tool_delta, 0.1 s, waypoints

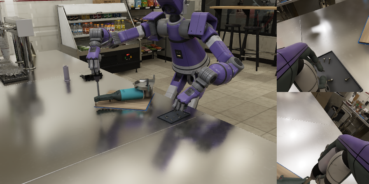R -237 375 1359, 4 100 -6, -18 -5 -98, 29, tips 12 24 124, 23 67 126, 6 69 124, -10 43 55. L 195 537 1184, -19 95 25, 81 1 58, 5, tips 17 -33 106, 18 -61 108, 6 -43 74, -10 -40 66. Base. Camera 572, -1 34 94, 100 2 0

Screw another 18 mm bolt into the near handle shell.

R500501500501500499485t506530490i498484495m500487495r500501500 L500499501t500500501i500500500m500500500r500500500 B500500500
